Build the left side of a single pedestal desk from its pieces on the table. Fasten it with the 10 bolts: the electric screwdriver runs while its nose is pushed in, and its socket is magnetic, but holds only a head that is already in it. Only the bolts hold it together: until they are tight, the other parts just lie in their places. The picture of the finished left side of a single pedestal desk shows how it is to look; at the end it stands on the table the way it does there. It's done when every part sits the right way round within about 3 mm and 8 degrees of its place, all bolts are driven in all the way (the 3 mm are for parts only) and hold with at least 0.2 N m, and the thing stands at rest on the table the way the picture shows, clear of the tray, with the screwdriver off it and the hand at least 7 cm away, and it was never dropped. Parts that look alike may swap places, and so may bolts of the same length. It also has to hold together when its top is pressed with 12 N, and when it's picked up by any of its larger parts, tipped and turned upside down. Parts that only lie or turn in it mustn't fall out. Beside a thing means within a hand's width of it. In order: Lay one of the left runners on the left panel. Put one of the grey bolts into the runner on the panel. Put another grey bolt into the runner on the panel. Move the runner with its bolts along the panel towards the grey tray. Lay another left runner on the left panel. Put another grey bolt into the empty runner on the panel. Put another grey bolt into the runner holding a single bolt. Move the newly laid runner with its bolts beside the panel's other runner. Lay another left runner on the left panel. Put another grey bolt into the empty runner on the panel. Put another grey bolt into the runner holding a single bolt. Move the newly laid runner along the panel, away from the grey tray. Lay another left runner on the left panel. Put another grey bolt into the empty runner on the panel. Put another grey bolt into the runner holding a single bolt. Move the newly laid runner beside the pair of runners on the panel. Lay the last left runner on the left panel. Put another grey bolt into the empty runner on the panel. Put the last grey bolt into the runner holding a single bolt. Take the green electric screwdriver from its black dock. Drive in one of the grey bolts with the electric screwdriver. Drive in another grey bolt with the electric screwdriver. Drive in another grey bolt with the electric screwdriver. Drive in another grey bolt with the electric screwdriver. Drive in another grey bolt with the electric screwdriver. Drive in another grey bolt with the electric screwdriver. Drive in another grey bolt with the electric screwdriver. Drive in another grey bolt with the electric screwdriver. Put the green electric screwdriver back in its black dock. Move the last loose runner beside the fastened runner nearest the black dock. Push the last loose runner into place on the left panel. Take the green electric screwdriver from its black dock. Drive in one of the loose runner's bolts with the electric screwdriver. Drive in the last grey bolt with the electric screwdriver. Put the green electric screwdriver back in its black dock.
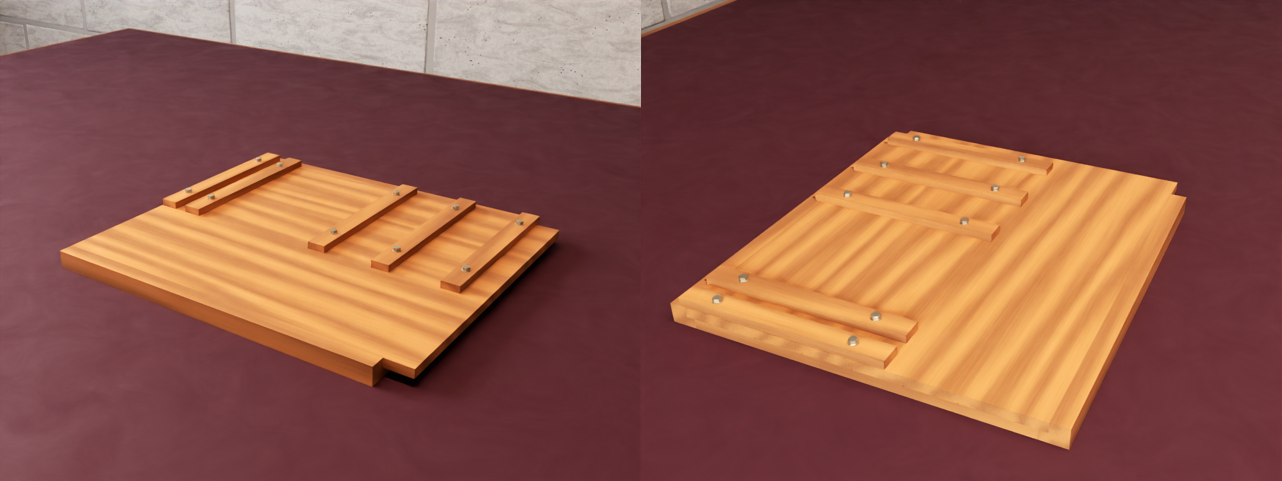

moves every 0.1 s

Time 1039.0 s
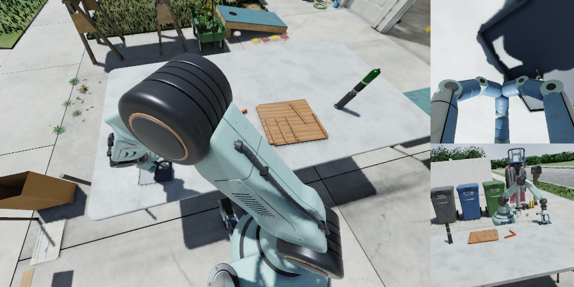C562 R426659309495595531421515440000t500492632i507503633m493504632e487536276 E486562

R499496504507500501500
hold
R500500501i497498497
hold
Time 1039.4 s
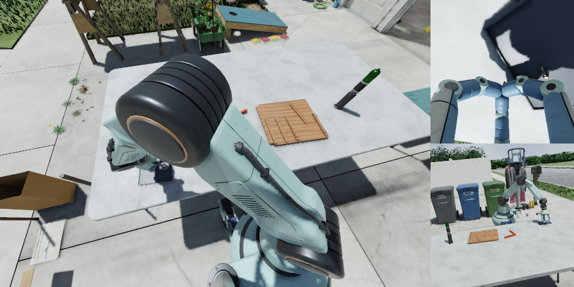C562 R426658310495594535421517441000t500492632i507503633m493504632e487536275 E486562

hold
hold
hold
hold
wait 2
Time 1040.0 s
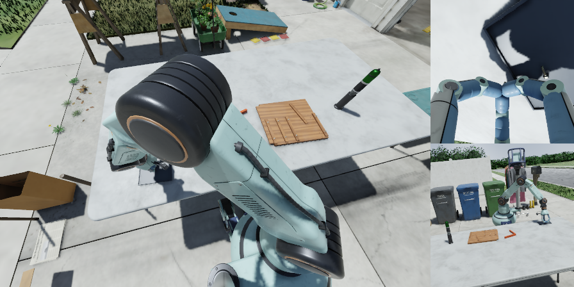C562 R426658310495594535421517441000t500492632i507503633m493504632e487536275 E486562

R500498500
R501495500
R503493501
R506492502500501500500
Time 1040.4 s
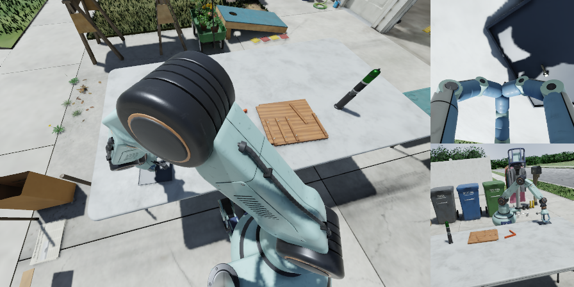C562 R426656311494594535421517441000t500492632i507503633m493504632e488535275 E486562

R511491505500503500500
R515491508499504500500
R521492510499504500500
R525495512499505500500
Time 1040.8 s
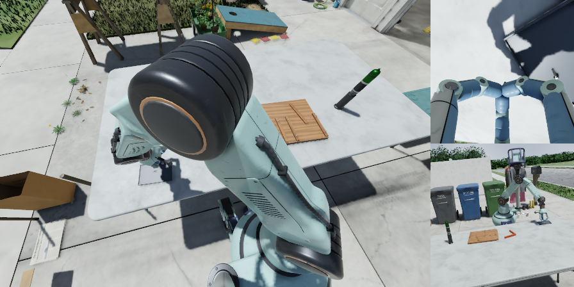C562 R433652314496594534418517445000t500492632i507503633m493504632e494531276 E486562

R528498512499506500500
R530499513499506500500i496498497
R531499514499506500500
R531499515499507500500
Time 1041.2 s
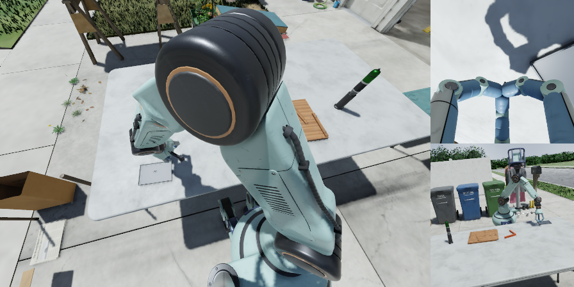C562 R446652319498594533414515452000t500492632i507503633m493504632e501527279 E486562

R531500514499507500500
R532500514499507500500
R531499514499506500500
R530499514499506499500
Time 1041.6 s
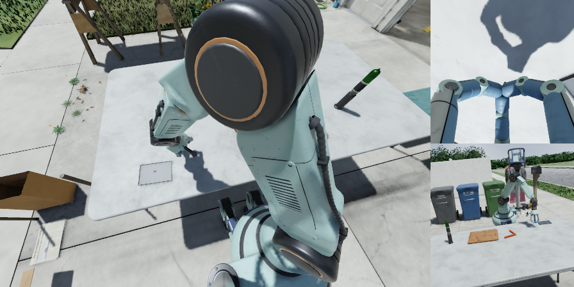C562 R460651326501595531409514461000t500492632i507503633m493504632e507524281 E486562

R531500514499507499500m503498498
R530499513499507500500
R531499513499506500500
R531499513499506499500
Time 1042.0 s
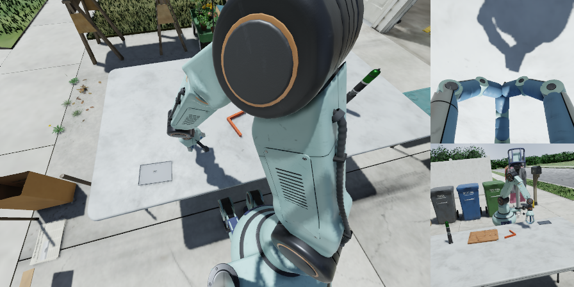C562 R474651331504595529406513470000t500492632i507504633m493504632e514522283 E486562

R530499514500507499500i496497497
R530500515500507500500
R531500515500506500500
R531499514499506500500
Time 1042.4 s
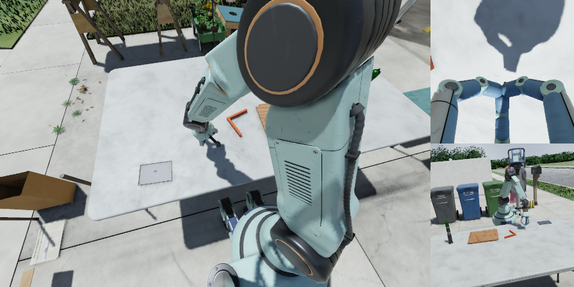C562 R488651338507596528403513479000t500492632i507503633m493504632e520521285 E486562

R531499513499507499500
R531500513500507499500
R531500514500506499500
R531499514500507500500
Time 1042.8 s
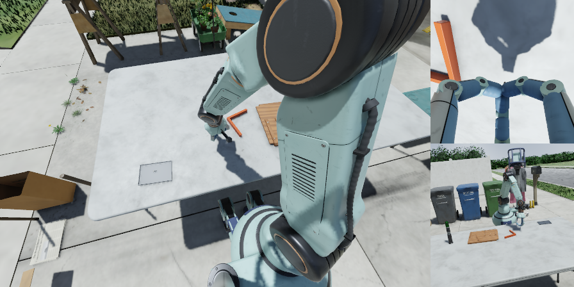C562 R501651344510596526402514489000t500492632i507503633m493504632e525520287 E486562

R531498514500507500500t500502499
R530499514500506499500
R530499515500506499500
R531499515500507499500
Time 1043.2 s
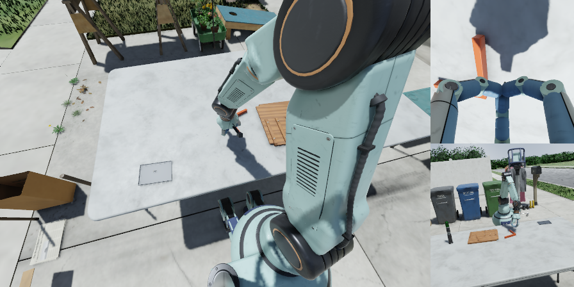C562 R515650350513596525401514499000t500492632i507503633m493504632e530520289 E486562

R531499514500507499500i496497496
R531499514500506499500
R531499514500506499500
R531499513500507499500
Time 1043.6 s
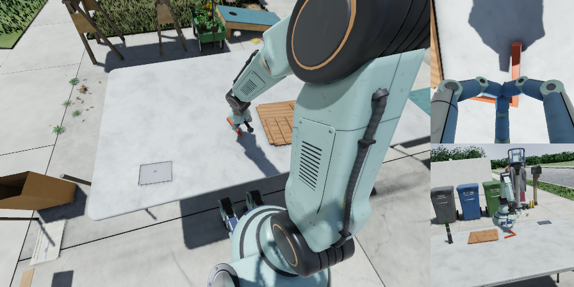C562 R529650356516596523401514508000t500492632i507503633m493504632e534521292 E486562

R531499514501507499500
R531500514501506499500
R531500514500506499500
R530499514500507499500
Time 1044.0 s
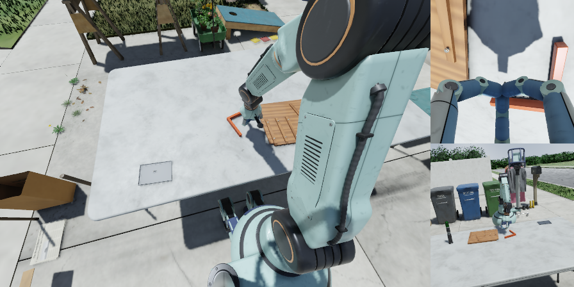C562 R543650362519596522403515518000t500492632i507503633m493504632e539522295 E486562

R531499514501507499500
R531499513501506499500
R531499514501506499500
R530499514501507499500
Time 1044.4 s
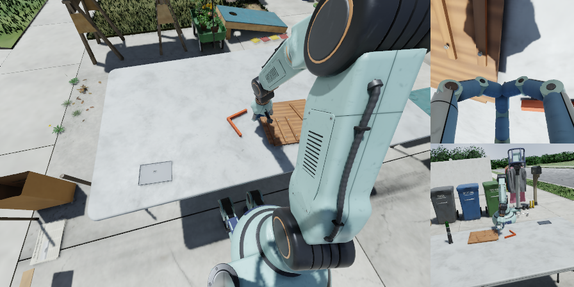C562 R557650368522595520405516528000t500492632i507503633m493504632e543524298 E486562

R530499514500507499500
R531499514500506499500
R530499514501506499500
R531499514501507499500
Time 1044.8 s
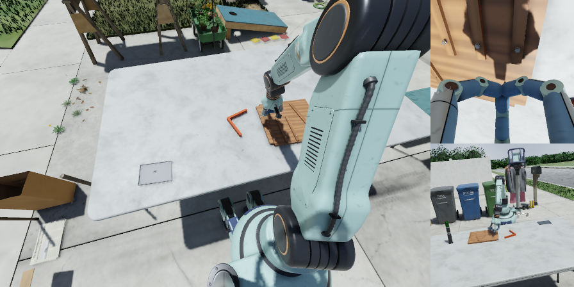C562 R570649374525595518409516537000t500492632i507503633m493504632e548528303 E486562

R531499514501506499500i495497496
R531500515501506499500
R531500515501506499500
R531500514501506499500
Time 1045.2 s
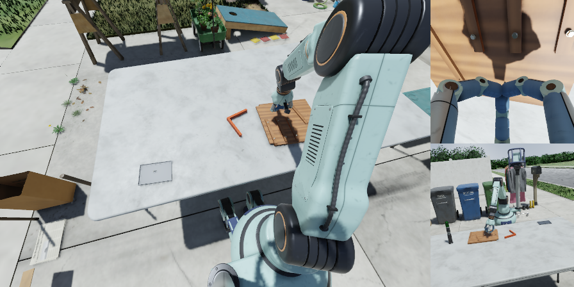C562 R584649381527595517413517546000t500492632i507503633m493504632e554532307 E486562

R530499514501507499500
R530499514501507498500
R530500513502506498500
R528501512502505499500
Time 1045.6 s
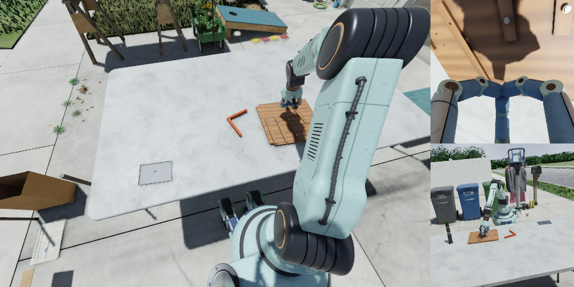C562 R598649387531594515418518555000t500492632i507503633m493504632e559537311 E486562

R525503510501505499500i495497495
R521506508501504499500
R516506507501503499500
R511506505
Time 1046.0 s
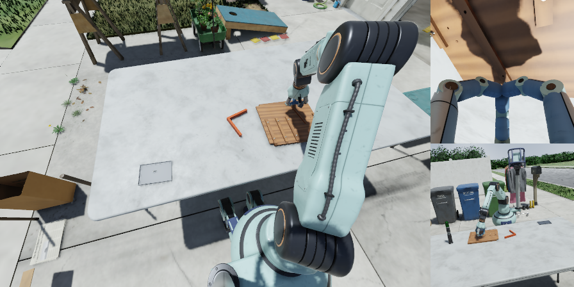C562 R607651391532594514422518560000t500492632i507503633m493504632e564543314 E486562

R507506503500502500500
R503505501m502498499
R500503500
R500502500
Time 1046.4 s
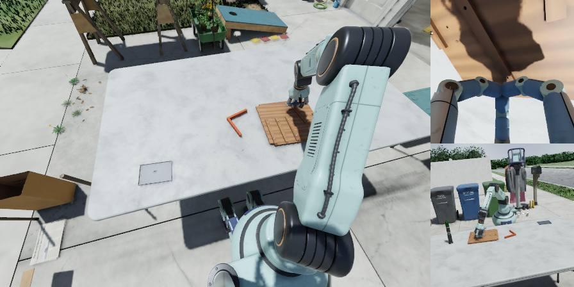C562 R609653391533594514423518562000t500492632i507503633m493504632e565545316 E486562

R500501500
hold
hold
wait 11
R500502501
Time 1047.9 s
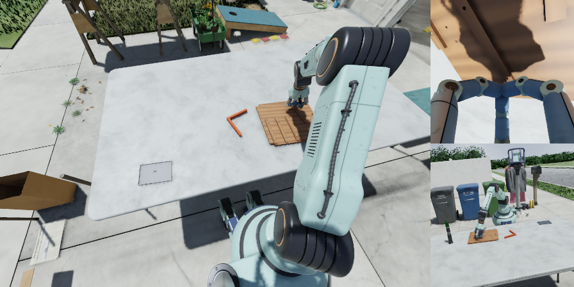C562 R609653392533594514423518562000t500492632i507503633m493504632e565545316 E486562

R500505501
R501505501
R500503500
R500501500
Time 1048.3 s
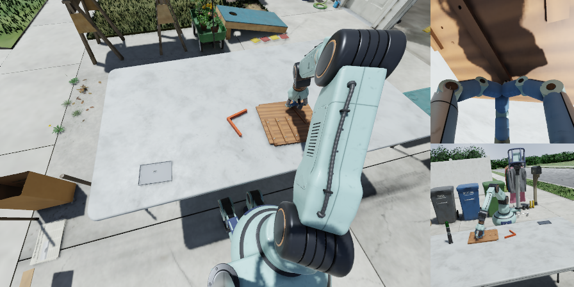C562 R609655392533594514423518562000t500492632i507503633m493504632e565546317 E486562

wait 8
Rm503499499
R500501500
hold
R500502500
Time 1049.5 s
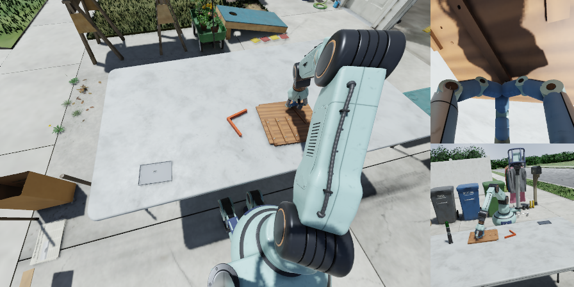C562 R609655392533594514423518562000t500492632i507503633m493504632e565546317 E486562

R500502500t500502500
R500502500
Ri494497494
hold
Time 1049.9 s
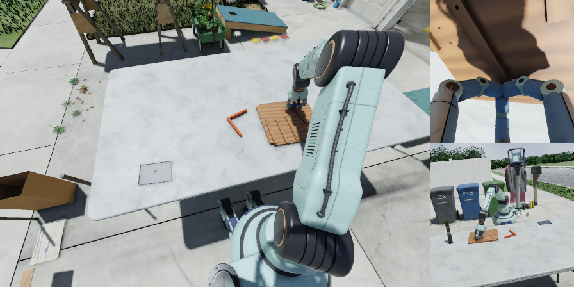C562 R609656392533594514423518562000t500492632i507504633m493504632e565547317 E486562

hold
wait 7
R500501500
R500502500i495497495m502499499
Rt500501500i498499498m501499500
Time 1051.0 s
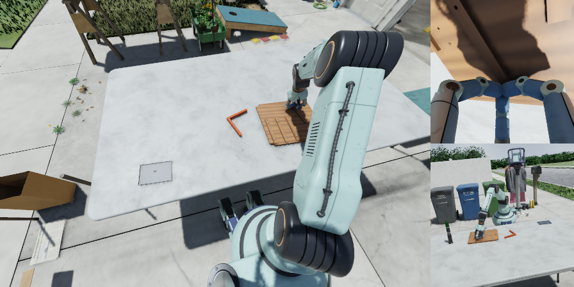C562 R609657392533594514423518562000t500492632i507504633m493504632e565547317 E486562

R500501500t500499500i501500500m499500500
Rt500498500i502501500m498501500
hold
hold
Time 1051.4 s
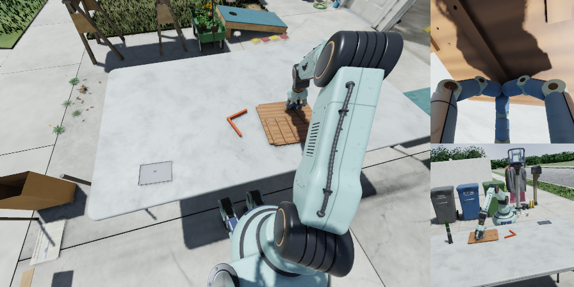C562 R609657392533594514423518561003t500490632i509504633m492505632e565547317 E486562

Rt500498500i502502500m498501500
Rt500496500i503502500m497502500
Rt500497500
hold
Rt500498500i502501500m498501500
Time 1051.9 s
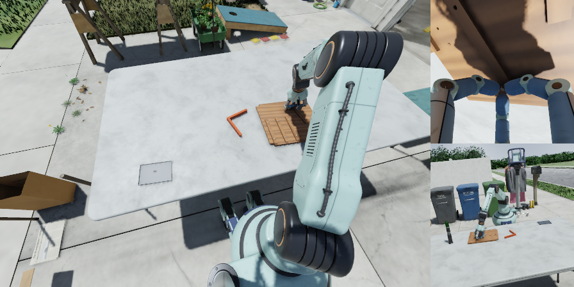C562 R609657392533594514423518561010t500487632i511506633m489507632e565547317 E486562

R500498500
R500495500
R500490500
R500484500
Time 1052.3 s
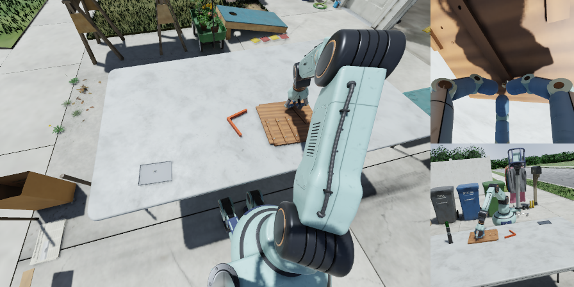C562 R609655392533594514423518561013t500485632i513507633m488507632e565546316 E486562

R500486500
hold
hold
hold
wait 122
